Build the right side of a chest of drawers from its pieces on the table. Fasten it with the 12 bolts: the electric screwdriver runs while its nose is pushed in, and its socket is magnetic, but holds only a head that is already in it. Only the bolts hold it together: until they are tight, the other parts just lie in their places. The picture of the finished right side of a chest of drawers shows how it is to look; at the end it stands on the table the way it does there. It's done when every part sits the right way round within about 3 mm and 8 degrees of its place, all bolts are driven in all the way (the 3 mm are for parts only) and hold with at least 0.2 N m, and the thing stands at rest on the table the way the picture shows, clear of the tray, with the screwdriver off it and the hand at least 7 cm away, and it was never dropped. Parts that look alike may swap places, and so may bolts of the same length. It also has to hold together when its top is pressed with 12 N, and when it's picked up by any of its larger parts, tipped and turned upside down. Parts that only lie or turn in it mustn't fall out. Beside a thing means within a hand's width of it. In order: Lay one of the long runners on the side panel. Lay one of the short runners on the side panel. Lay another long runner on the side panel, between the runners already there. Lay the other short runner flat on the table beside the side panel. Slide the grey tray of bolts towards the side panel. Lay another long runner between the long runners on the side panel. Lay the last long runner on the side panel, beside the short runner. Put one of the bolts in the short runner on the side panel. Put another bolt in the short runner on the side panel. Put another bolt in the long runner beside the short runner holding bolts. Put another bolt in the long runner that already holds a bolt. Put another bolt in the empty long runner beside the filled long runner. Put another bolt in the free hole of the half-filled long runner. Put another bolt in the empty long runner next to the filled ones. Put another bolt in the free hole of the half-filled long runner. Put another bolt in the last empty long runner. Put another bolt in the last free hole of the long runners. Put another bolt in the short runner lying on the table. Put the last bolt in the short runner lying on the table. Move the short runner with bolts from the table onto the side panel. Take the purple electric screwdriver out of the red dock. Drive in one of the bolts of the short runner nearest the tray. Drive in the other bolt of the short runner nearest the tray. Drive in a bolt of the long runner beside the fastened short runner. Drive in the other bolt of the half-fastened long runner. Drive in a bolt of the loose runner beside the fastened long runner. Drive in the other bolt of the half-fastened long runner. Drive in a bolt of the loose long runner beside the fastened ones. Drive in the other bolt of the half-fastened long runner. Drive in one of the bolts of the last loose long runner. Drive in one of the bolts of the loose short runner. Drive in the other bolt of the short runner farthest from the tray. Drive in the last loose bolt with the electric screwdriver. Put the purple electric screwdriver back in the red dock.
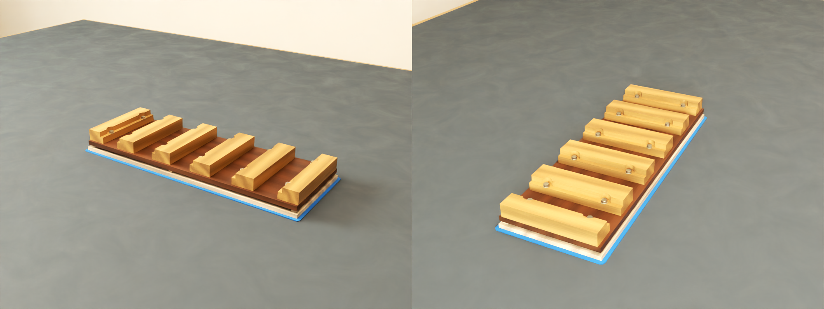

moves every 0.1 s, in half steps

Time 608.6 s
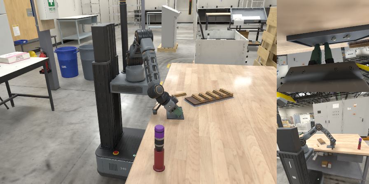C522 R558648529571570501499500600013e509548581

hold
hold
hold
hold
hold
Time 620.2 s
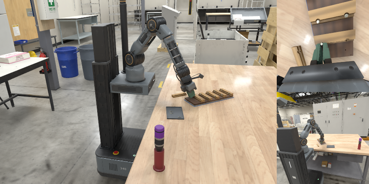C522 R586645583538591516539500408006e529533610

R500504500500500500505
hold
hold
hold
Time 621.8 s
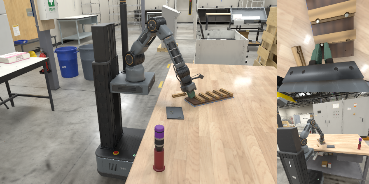C522 R586646583538591516539500408011e530533610

hold
hold
hold
hold
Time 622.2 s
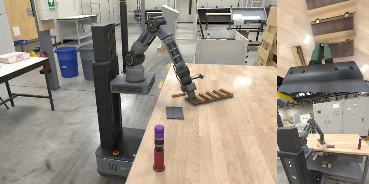C522 R586646583538591516539500408011e530533610

hold
hold
hold
hold
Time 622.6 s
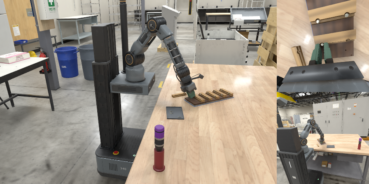C522 R586646583538591516539500408011e530533610

hold
hold
hold
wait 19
R500496500
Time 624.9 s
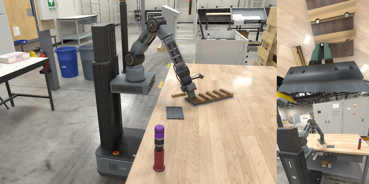C522 R586646583538591516539500408011e530533610

R500492500
R500486500
R500482500
R499482498
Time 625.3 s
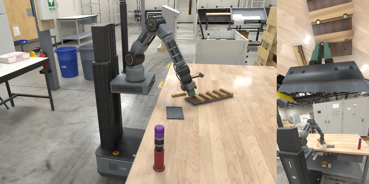C522 R586643583538591516539500408011e528531611

R497486497498496499505
R495490488495490496500
R492490479490480493500
R485492466481468486500
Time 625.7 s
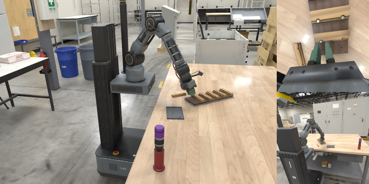C522 R585641580539591515545495411016e527530611

R479496454474458482497
R473500446470452482500
R473500439466450481500
R474500442462448482507
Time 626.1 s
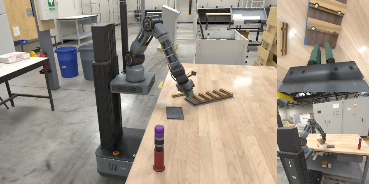C522 R580640570547588511569471433013e523531606

R473502444459448483500
R475502444459450485500
R473502444458452487500
R473502444455452488500
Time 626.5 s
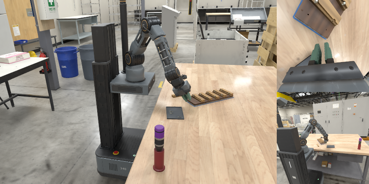C522 R576640559553585504581451468013e519532601

R471502445453452490500
R471502445452454492500
R473500446449456495500
R475502446449456497500
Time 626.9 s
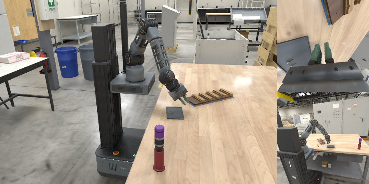C522 R569641548559581495580442513013e516534597

R475504446448456499500
R473504446449458501500
R475504444449458503500
R477504445446460504500
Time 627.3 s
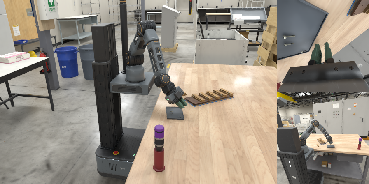C522 R564641536562577485569455556013e513537592

R477504447445460508500
R477502451449464509500
R479500458455468509500
R485500466467476506500
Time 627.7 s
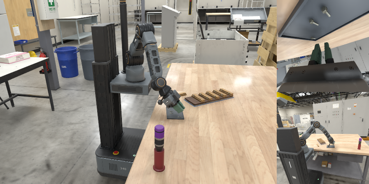C522 R559642526564572474551485585013e510540589

R490502478477484506500
R493502488486492504500
hold
hold
